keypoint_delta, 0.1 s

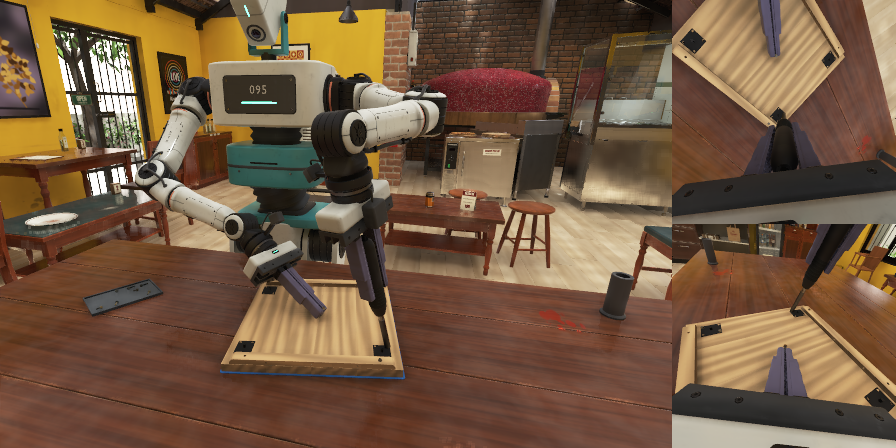R -35 407 672, 69 54 -48, -56 -1 -83, 2. L 64 289 551, 23 96 13, 61 -25 75, 30. Base. Camera 440, 0 31 95, 100 -1 0

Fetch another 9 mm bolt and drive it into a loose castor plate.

R499515499493507500498507508 L490502492491503486527490530 B500500500
